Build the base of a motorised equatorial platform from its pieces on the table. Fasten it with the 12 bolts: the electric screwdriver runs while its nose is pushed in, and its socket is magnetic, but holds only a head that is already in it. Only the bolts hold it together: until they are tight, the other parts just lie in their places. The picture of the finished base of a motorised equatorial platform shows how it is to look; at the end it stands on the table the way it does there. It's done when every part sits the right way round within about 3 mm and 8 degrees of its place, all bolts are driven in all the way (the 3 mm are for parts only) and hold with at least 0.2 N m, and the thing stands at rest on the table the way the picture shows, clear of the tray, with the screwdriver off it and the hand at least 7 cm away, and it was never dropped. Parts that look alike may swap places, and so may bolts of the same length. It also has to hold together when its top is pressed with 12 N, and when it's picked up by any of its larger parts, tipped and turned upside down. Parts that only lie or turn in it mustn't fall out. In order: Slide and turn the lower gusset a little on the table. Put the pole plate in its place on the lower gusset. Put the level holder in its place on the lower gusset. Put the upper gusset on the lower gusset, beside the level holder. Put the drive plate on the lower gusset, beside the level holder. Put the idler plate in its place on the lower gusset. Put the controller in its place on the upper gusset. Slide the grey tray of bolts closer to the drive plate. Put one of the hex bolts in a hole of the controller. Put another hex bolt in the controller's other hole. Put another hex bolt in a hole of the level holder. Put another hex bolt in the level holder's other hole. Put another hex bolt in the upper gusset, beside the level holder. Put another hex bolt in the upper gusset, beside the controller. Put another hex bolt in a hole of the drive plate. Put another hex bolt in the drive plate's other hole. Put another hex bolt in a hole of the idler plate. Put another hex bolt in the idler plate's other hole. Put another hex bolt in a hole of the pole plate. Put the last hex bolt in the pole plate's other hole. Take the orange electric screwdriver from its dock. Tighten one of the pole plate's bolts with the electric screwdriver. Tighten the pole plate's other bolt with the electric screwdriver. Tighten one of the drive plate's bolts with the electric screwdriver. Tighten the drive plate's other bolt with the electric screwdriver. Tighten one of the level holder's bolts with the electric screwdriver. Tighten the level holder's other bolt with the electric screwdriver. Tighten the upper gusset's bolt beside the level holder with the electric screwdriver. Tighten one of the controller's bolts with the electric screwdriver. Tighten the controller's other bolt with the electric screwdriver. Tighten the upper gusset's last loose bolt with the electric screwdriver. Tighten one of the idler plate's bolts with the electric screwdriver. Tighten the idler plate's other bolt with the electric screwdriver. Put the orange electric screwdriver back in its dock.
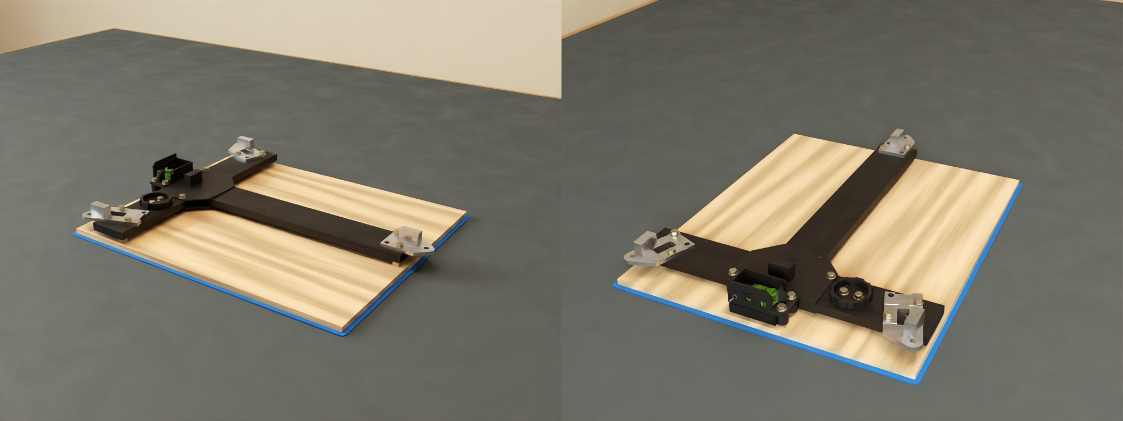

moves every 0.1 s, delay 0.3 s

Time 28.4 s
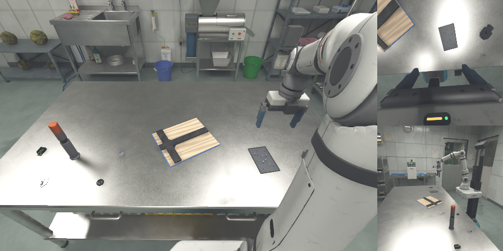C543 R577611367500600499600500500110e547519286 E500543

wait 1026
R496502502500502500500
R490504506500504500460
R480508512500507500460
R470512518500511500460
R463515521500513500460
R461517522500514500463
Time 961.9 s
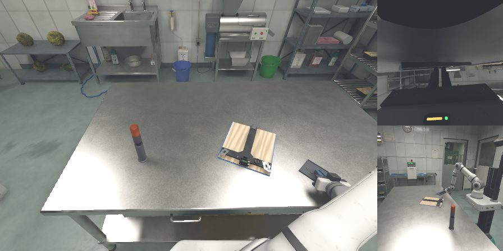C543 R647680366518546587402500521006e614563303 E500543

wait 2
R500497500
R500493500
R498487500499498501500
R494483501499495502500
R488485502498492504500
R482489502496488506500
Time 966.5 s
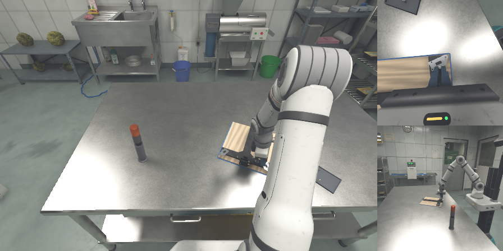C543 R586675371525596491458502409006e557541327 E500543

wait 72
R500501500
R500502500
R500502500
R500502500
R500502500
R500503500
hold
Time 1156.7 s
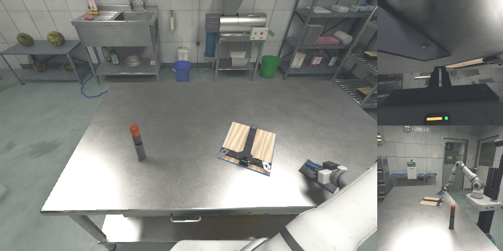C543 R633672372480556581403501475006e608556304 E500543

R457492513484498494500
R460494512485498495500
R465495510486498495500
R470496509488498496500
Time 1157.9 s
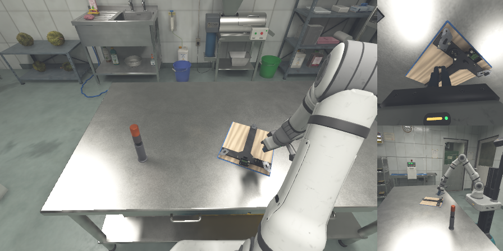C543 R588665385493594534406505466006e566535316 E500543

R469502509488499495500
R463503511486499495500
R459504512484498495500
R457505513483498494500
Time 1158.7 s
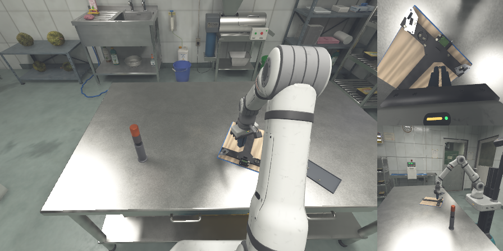C543 R560667393506600497408504460006e548542331 E500543

R490512503496499499500
R496509500
R500506499
hold
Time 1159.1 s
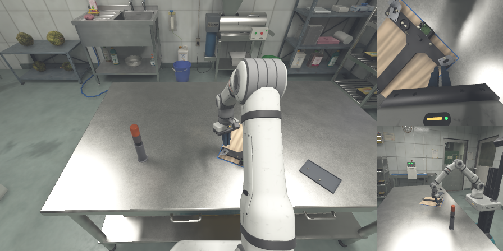C543 R546672398513597478410502457006e538554342 E500543

hold
hold
hold
R500500500
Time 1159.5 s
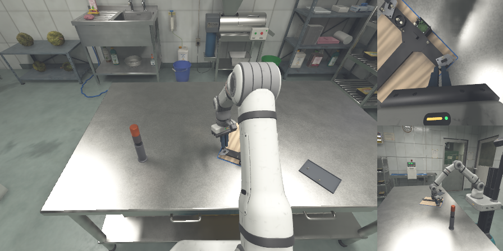C543 R545675398513597478410502457006e538555343 E500543

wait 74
R500500500
R500501500
R500502500
R500502500
R500502500
R500502500
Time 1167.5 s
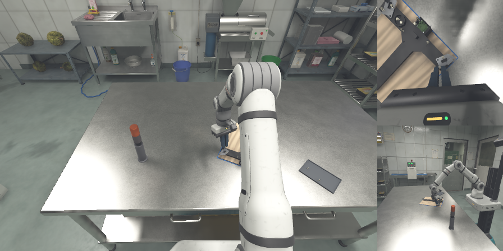C543 R545675398513597478410502457006e538555343 E500543

R500502500
R500502500
hold
R500501500
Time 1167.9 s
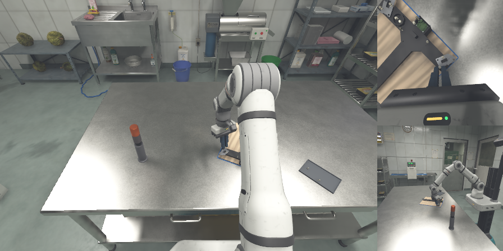C543 R545676398513597478410502457006e538555344 E500543

hold
hold
hold
hold
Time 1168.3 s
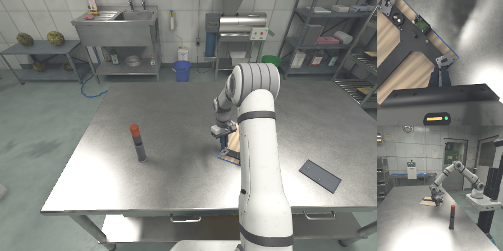C543 R545677398513597478410502457006e538556344 E500543

hold
hold
hold
hold
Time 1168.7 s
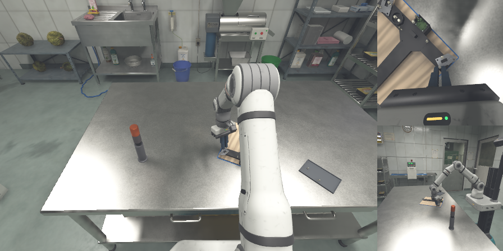C543 R545677398513597478410502457006e538556344 E500543

hold
hold
hold
hold
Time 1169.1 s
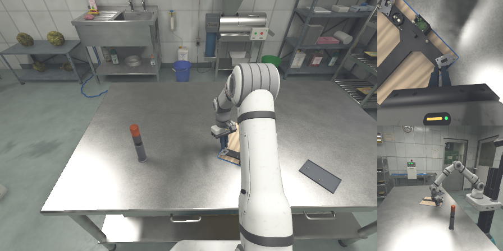C543 R545677398513597478410502457006e538556344 E500543

hold
hold
hold
hold
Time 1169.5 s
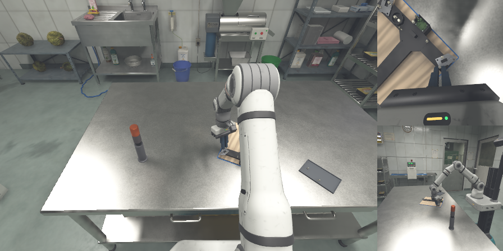C543 R545677398513597478410502457006e538556344 E500543

hold
hold
hold
hold
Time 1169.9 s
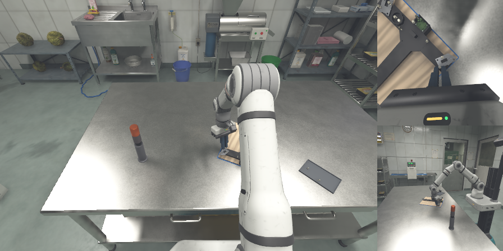C543 R545677398513597478410502457006e538556344 E500543

hold
hold
hold
hold
hold
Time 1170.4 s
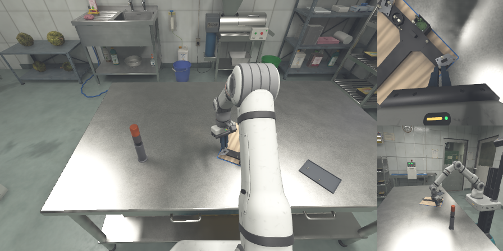C543 R545677398513597478410502457006e538556344 E500543

hold
hold
hold
hold
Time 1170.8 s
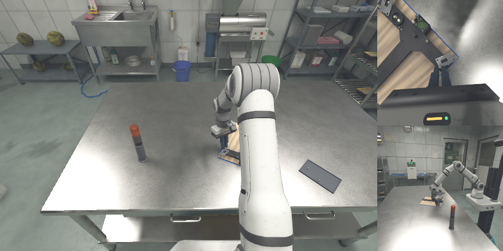C543 R545677398513597478410502457006e538556344 E500543

hold
hold
hold
hold
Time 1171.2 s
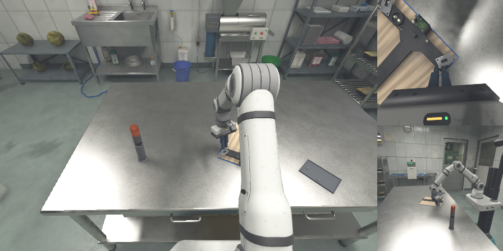C543 R545677398513597478410502457006e538556344 E500543

hold
hold
hold
hold
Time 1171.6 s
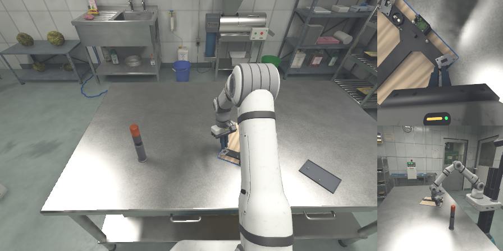C543 R545677398513597478410502457006e538556344 E500543

hold
hold
hold
R500500500500500500505
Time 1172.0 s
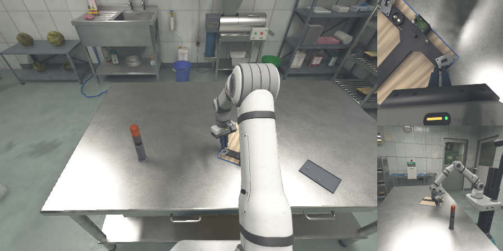C543 R545677398513597478410502457006e538556344 E500543

hold
hold
hold
hold
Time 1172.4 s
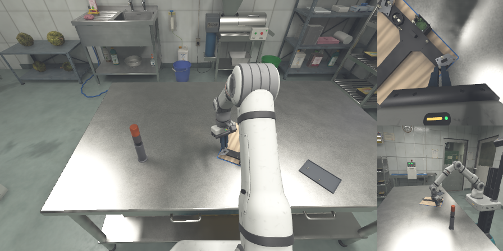C543 R545677398513597478410502457010e538556344 E500543

hold
hold
hold
hold
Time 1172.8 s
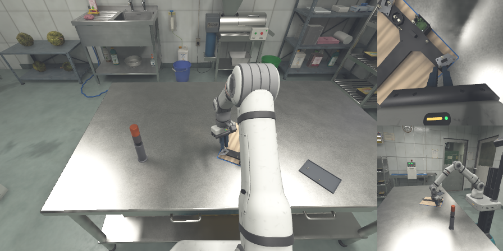C543 R545677398513597478410502457011e538556344 E500543

hold
hold
hold
hold
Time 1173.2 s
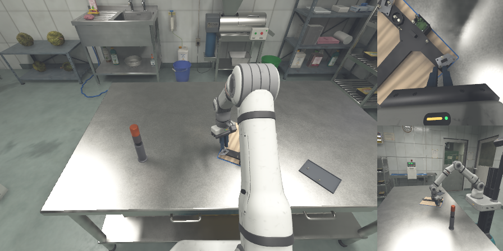C543 R545677398513597478410502457011e538556344 E500543

hold
hold
hold
hold
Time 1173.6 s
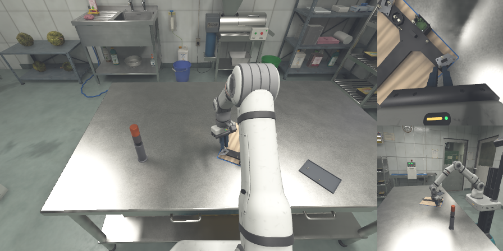C543 R545677398513597478410502457011e538556344 E500543

hold
hold
hold
hold
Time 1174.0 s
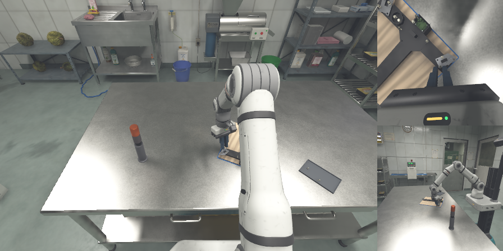C543 R545677398513597478410502457011e538556344 E500543

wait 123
R500499499
R500496499
R500491500
R503485499500499501500
R508481497500498503506
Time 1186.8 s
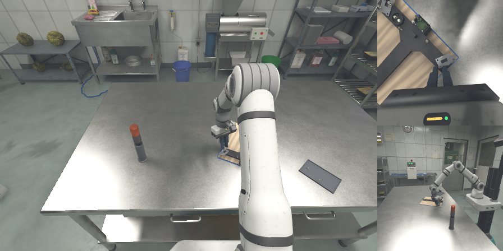C543 R545676398513597478410502457011e538555343 E500543

R518483492501495507500
R527488488501492511500
R534491485502491513500
R537493484503490514500
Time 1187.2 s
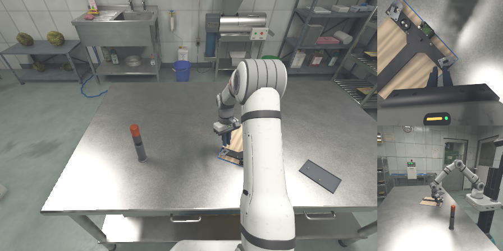C543 R549669396509597479412498453015e542550339 E500543

R538494483503489514500
R538496482503489514500
R538496483504489514500
R538497483505489515500
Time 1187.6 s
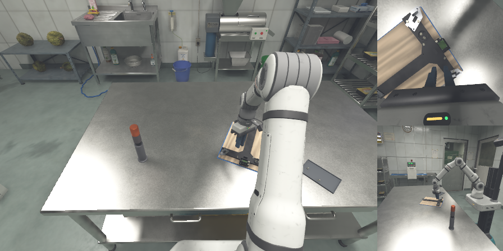C543 R563666390493598482420484442017e551546335 E500543

R538498483506489514500
R539499483506489514500
R539499483506489514500
R539500483507489513500
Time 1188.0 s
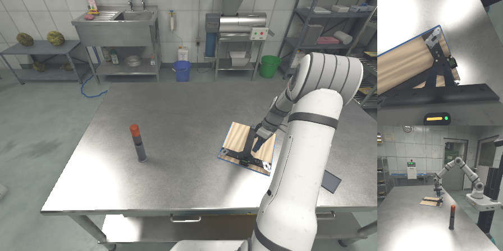C543 R580665383474596487436473429017e565545329 E500543

R538502483508489513500
R538503483508490513500
R538504483508490513500
R538504483509490513500
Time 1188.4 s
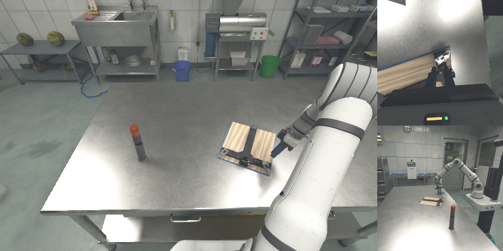C543 R597664375457590491455470416017e580548325 E500543

R538505483510491513500
R538506483510492513500
R538507483510492513500
R538507483511492513500
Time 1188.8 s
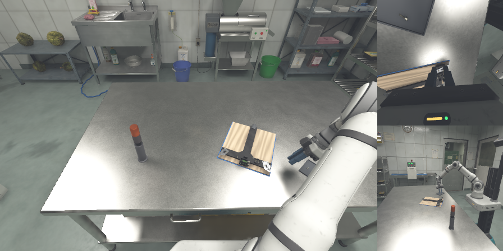C543 R614666368441580495474475407017e595557322 E500543

R538508483511492512500
R537509484511493512500
R531511486510494510500
R523514489508496507500
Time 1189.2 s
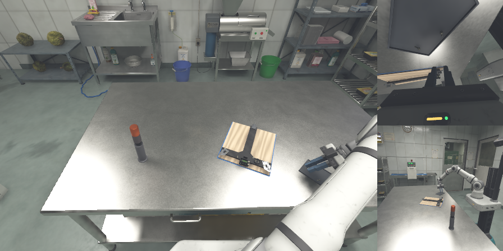C543 R633669360425566499491489401017e614577317 E500543

R512512494504498504500
R504510498501499502500
R501506500
hold
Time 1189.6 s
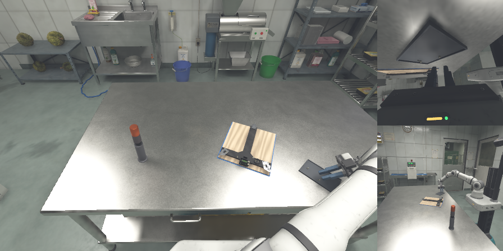C543 R643674355418557501498500400017e622590314 E500543

hold
hold
hold
hold
hold
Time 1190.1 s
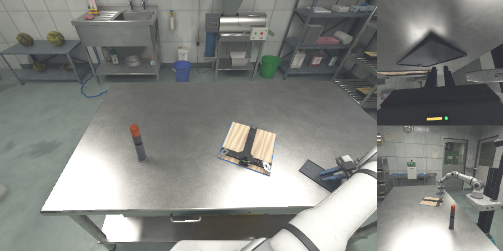C543 R644676355417556501499500400017e623595314 E500543

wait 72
R500500500
R500502500500500500493
R500504500
R499505500500501500500
R499505500
R500505499
R500505500
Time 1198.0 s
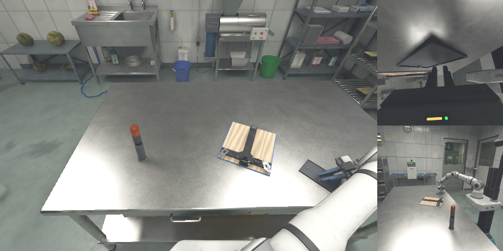C543 R644677355418557501498500400011e623595314 E500543

R500505500
R500503500
R500502500
R500502500
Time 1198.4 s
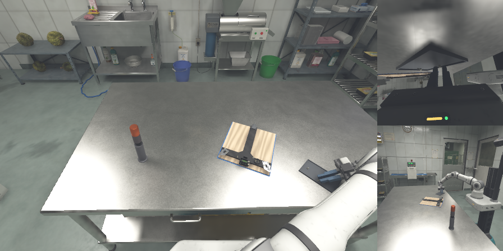C543 R643680355417556502498500400010e624597314 E500543

hold
hold
hold
hold
hold
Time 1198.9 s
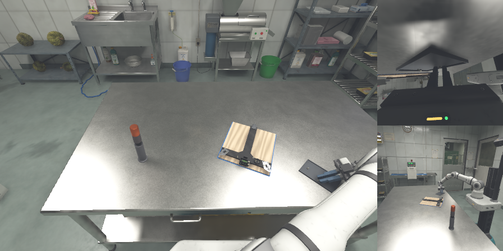C543 R644680355417556502498500400010e624597314 E500543

hold
hold
hold
R500502500500500500497
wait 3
R499502500500500499497
hold
hold
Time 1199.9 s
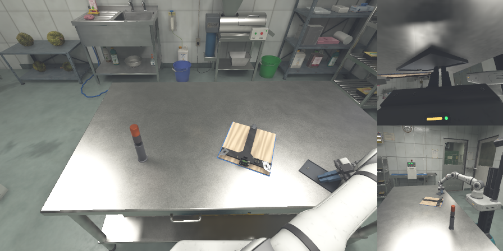C543 R644680355417556502498500400006e624598314 E500543

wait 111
R500498500
R499494501
R497486504501499498500
R494482508502498496500
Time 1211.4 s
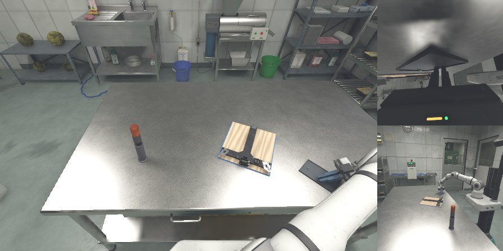C543 R644680355417556502498500400006e624597314 E500543

R489483517503496492500
R483487525504494489500
R479489530505492486500
R479491531506492485500
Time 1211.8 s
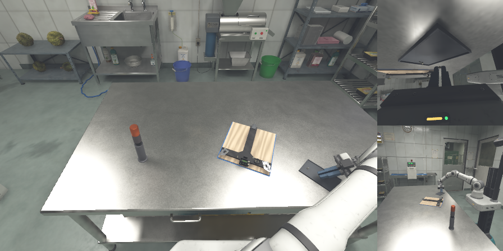C543 R642674358420560502500502400006e622591315 E500543

R478491531506492485500
R477492532506492485500
R477492533507492485500
R478493533507492485500
